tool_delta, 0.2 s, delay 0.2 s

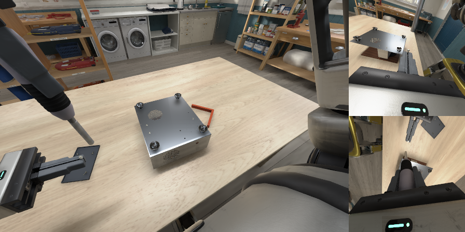R -174 84 148, 8 99 11, -83 0 56, 31. L -218 276 126, 88 18 43, 44 -2 -90, 2. Base. Head -27 45. Camera 500, 0 71 71, 100 0 0

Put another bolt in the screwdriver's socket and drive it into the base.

R511499523500501498470 L503506528500507503498 B500500500
